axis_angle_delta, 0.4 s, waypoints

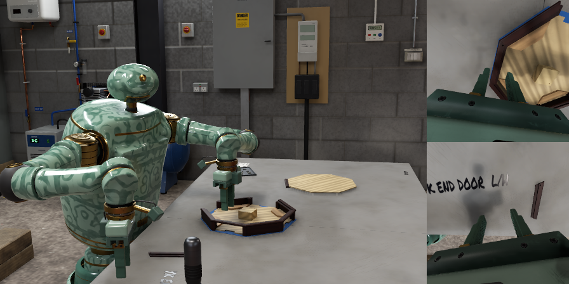R 486 -518 880, -1 1 -100, 47 -88 -2, 51. L 472 45 856, 0 0 -100, 0 100 0, 33. Base. Camera 1180 -1370 1373, -46 87 -19, 88 47 -2

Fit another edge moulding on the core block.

right position: 1.9 -8.1 -2.1; rotation: -0.08 -0.03 -1.00 6.6
left position: 0.0 0.0 0.0
